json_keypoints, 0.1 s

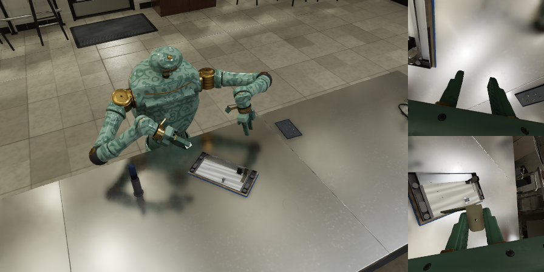R 532 -48 216, 42 73 -53, 53 28 80, 24. L 509 303 153, 19 15 -97, -61 79 1, 40. Base. Camera 1470 -355 1192, -67 29 -68, 41 91 -2
{"right": {"points": [481.4, -136.4, 279.9, 520.0, -54.4, 198.2, 543.6, -42.2, 233.4]}, "left": {"points": [486.3, 283.9, 268.9, 490.7, 326.3, 152.7, 527.5, 278.8, 152.4]}, "base": [0.0, 0.0, 0.000]}

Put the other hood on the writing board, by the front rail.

{"right": {"points": [473.4, -112.0, 260.4, 519.3, -38.8, 174.7, 533.4, -19.9, 208.1]}, "left": {"points": [485.9, 284.1, 268.7, 490.7, 326.3, 152.5, 527.5, 278.8, 152.3]}, "base": [0.0, 0.1, 0.000]}
